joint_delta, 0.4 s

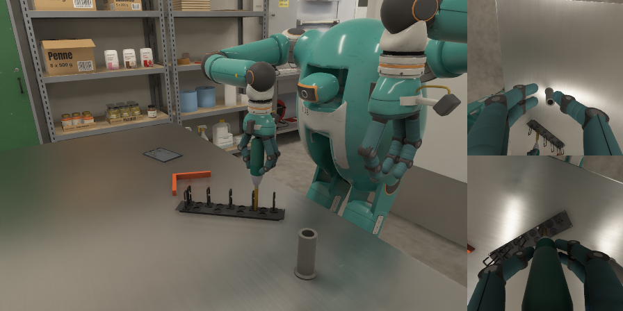R joints 90 24 -71 96 80 -92 -21, 399 48 907, 3 -2 -100, -34 94 -3, 30, tips 0 -24 145, 12 22 146, -12 23 146. L joints 69 93 -47 100 -80 97 26, 424 433 1041, 0 0 -100, 100 0 0, 22, tips 0 20 145, 12 -19 147, -12 -18 146. Torso joints 474. Base. Camera 883 732 1259, -48 -80 -36, -85 52 -2

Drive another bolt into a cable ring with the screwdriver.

R500499497501496502502498t500502500i500500501m500498500 L500500500500500500500501t500499500i500500500m500500500 B500500500
